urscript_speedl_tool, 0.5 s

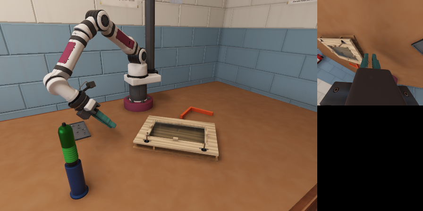R -181 354 603, 56 77 29, -76 36 54, 11. Camera 426, 1 40 91, 100 -2 0

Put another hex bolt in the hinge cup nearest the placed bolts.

speedl(in_tool([0.022, 0.092, -0.041, -0.97, -0.15, -0.60]), a=5)
rq_move(220)
